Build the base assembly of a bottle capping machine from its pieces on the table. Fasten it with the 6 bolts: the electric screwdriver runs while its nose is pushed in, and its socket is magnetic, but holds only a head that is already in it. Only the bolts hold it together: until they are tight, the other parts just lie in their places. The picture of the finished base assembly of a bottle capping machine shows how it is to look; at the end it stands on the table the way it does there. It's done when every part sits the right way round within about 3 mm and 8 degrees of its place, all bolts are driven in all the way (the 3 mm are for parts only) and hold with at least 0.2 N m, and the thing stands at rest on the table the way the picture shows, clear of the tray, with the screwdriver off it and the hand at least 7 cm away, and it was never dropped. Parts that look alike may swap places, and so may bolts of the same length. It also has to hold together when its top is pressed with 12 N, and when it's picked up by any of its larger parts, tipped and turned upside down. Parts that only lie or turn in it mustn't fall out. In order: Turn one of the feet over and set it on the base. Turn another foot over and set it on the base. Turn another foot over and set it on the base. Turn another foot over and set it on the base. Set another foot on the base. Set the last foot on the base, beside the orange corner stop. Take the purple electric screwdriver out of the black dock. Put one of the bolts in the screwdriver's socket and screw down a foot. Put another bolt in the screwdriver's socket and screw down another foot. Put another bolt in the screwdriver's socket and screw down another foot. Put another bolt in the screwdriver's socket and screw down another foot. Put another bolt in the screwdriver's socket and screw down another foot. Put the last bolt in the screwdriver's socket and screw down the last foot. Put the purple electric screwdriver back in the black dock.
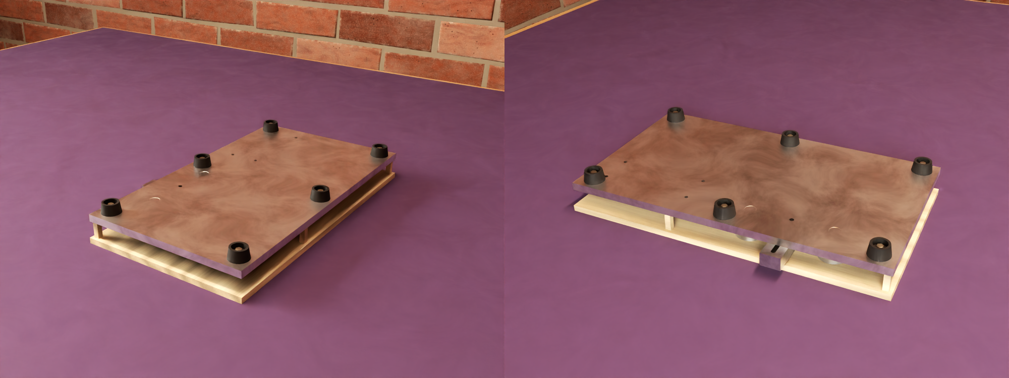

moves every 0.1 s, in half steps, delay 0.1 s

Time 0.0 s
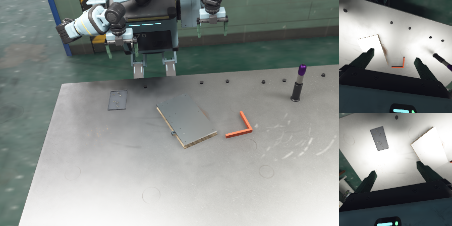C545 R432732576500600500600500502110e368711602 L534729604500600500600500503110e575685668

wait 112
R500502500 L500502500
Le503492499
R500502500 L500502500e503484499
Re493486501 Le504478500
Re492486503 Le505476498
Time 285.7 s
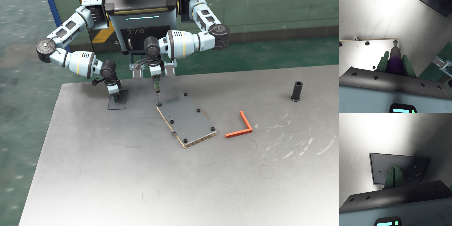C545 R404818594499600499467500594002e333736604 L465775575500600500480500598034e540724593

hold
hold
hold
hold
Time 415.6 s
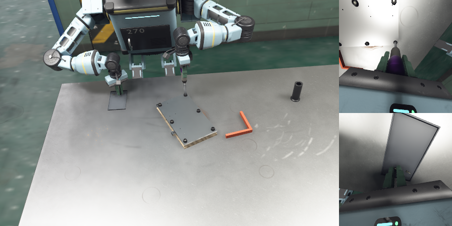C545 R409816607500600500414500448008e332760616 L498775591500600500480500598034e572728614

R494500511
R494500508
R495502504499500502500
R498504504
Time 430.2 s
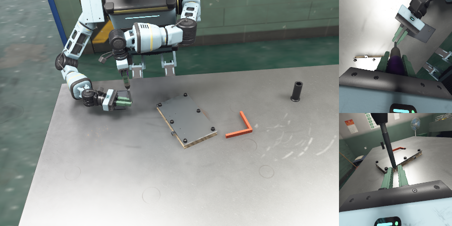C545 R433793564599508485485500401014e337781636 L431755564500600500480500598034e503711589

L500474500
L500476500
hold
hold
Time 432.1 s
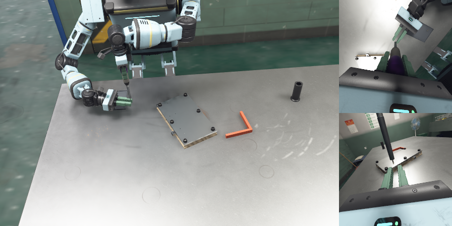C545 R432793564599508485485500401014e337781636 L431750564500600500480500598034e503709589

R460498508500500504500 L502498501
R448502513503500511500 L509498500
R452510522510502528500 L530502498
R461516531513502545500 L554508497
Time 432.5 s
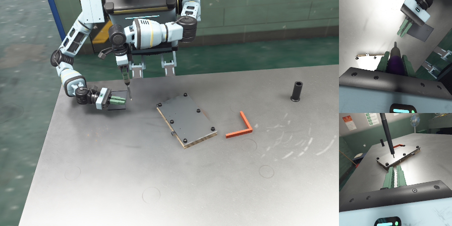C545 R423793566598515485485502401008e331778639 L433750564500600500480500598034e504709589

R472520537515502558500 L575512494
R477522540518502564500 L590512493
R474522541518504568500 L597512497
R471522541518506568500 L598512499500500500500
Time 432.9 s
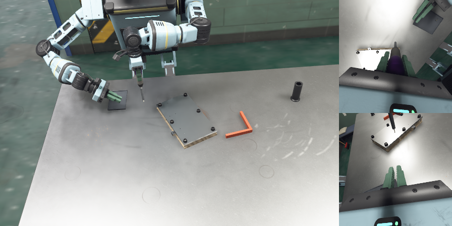C545 R416798574581557488482506402008e318759636 L450753562500600500480500598034e519711589

R468522540517508570500 L598512499
R466520539515508571500 L595510500
R468516540516508569500 L596510498
R467512541514508568500 L598512499
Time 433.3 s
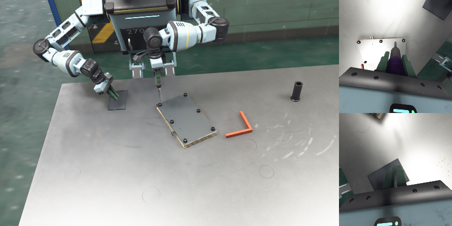C545 R409802583540591493473505404008e319752627 L471756562500600500480500598034e539714593

R465512549511506557500 L598514497e579506539
R464514560509506543500 L597514497
R466518570506504528500 L595514496
R470522575 L592514496
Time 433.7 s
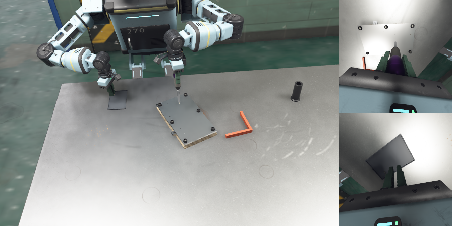C545 R401805595503600499466500406008e326753619 L493760562500600500480500598034e556716601

R475526564503500504500 L582512498
R483528550 L571514499
R489526530 L560518498
R493520512 L546520499
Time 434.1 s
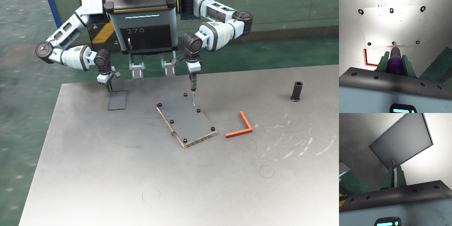C545 R396810608500600500466500406008e322754625 L511763561500600500480500598034e568719610

R497512505 L531516501
L520510501
L511506501
hold
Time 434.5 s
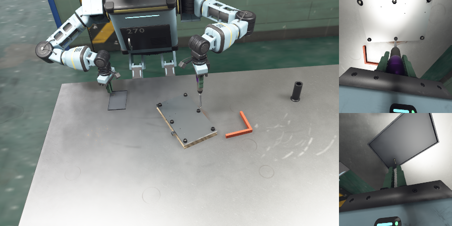C545 R396812609500600500466500406008e321755627 L517767561500600500480500598034e573721614

L500498500
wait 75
L498498499
L494502499
L488506498
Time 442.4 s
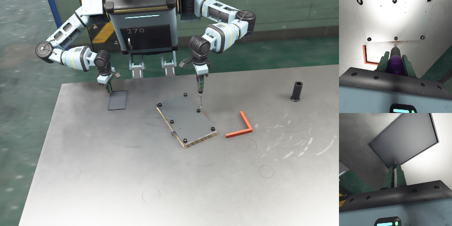C545 R396812609500600500466500406008e321755627 L517767561500600500480500598034e573721614

L486508497
L486508497501500498500
L491510500
L497508501
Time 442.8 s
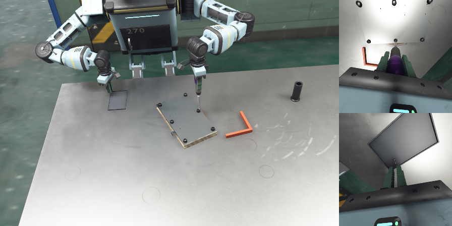C545 R396812609500600500466500406008e321755627 L515769561500600500480500598034e571722612

R500500500 L500504500
hold
hold
hold
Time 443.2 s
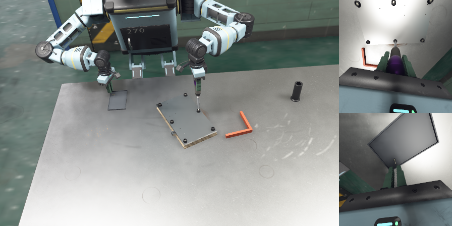C545 R396812609500600500466500406008e321755627 L514770561501600500480500598034e571723612

hold
L500500500
L500502500
L500506500
L500512500
L500512500
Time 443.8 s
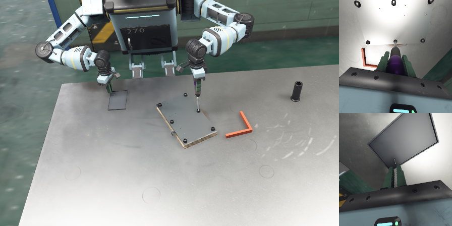C545 R396812609500600500466500406008e321755627 L514771560500600500480500598034e571723612

L500508500
hold
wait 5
L499502502
L499500502
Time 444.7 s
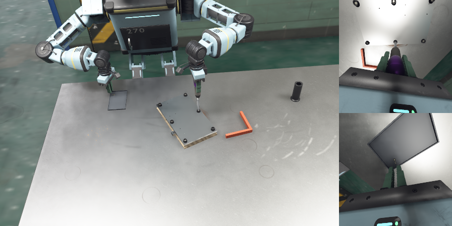C545 R396812609500600500466500406008e321755627 L514773560501600500480500598034e571724612

L500500500
L499500497
L502500496
L504500497
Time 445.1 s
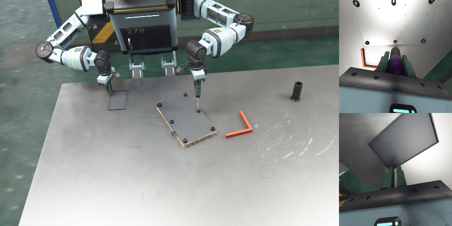C545 R396812609500600500466500406008e321755627 L514773560501600501480500598034e570724612

L506500501
L505500503
L502500505
L497500505
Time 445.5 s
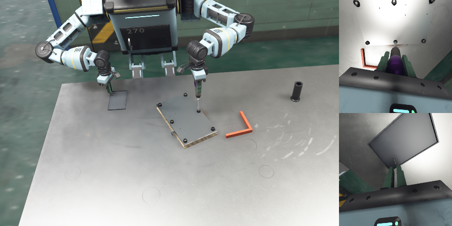C545 R396812609500600500466500406008e321755627 L515773560500600500480500598034e571724613

L495500502e497492496
L496500500
L497500496
L501498494
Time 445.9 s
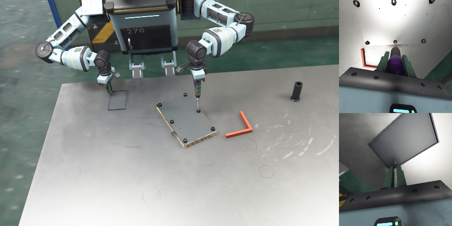C545 R396812609500600500466500406008e321755627 L514773561501600500480500598034e571723612

L506498497
L507498499
L507498504
L503498506
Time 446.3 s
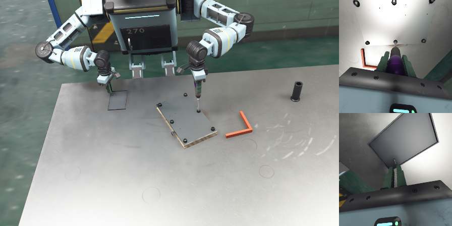C545 R396812609500600500466500406008e321755627 L515773560500600501480499598034e571723612

L498500508499500497500
L495500506
L497500501
L500500496
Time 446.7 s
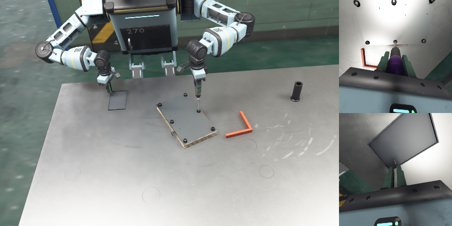C545 R396812609500600500466500406008e321755627 L515773561500600499480501598034e572723613

hold
hold
hold
hold
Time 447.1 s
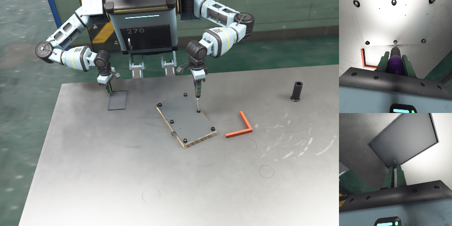C545 R396812609500600500466500406008e321755627 L514773560500600500480500598034e571723613

hold
L500504500
L500510500
L500512500
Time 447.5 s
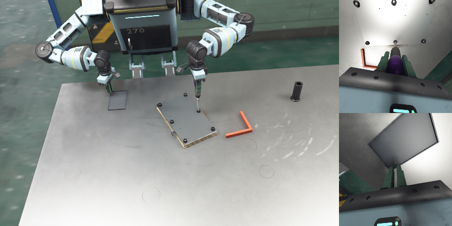C545 R396812609500600500466500406008e321755627 L514773560500600500480500598034e571723613

L502512501
hold
hold
hold
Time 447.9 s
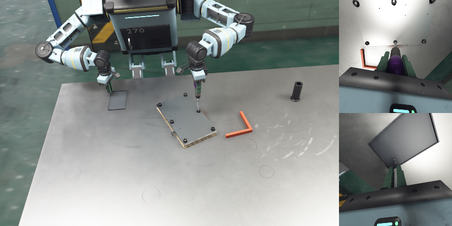C545 R396812609500600500466500406008e321755627 L514774560500600500480500598034e571724613

hold
Le498516499
hold
L500510500
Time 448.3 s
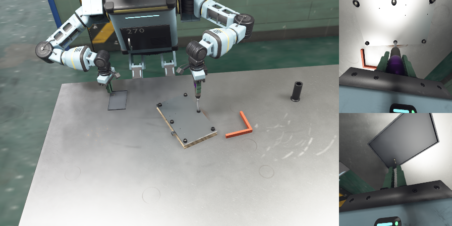C545 R396812609500600500466500406008e321755627 L514774560500600500480500598034e571725613

hold
hold
R501502498500500500503
R506504497
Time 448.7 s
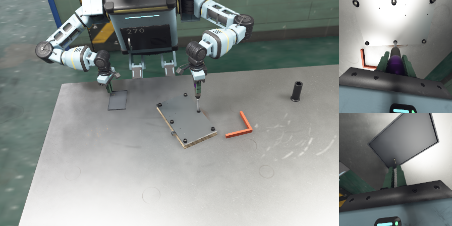C545 R396812609500600500466500406008e321755627 L514774560500600500480500598034e571725612

R509506496
R509506496 L503510499
R508506497
R509506496
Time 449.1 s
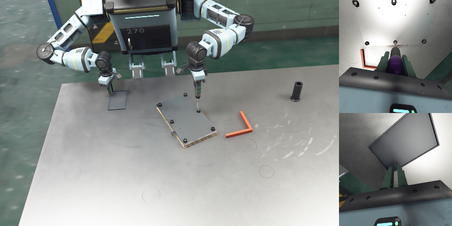C545 R398814608500600500466500406011e322757626 L514774560500600500480500598034e571726612

R510506494
R509506496
R509506496
R509506496
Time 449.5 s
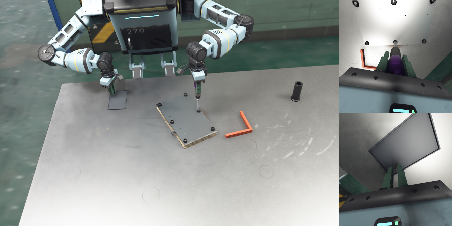C545 R399815607500600500466500406011e324758625 L514774560500600500480500598034e571726612

R508506497
R503508499
R500510500 L502510501
R500510500
